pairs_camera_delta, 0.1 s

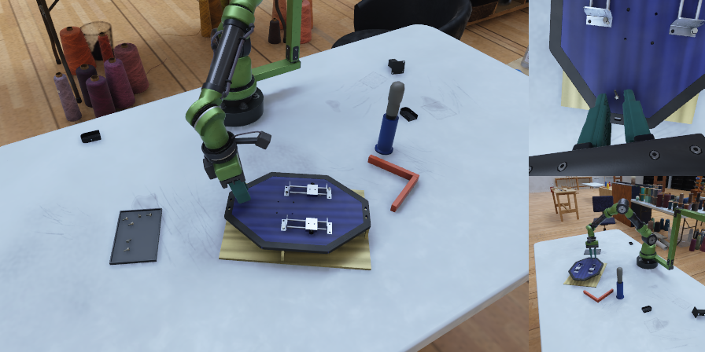R -49 35 983, 27 66 70, 21 67 -72, 20. Camera 768, -1 -73 -68

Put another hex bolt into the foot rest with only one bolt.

position x=+0 y=-2 z=-2 rotation rx=+3.9 ry=+9.4 rz=-13.0
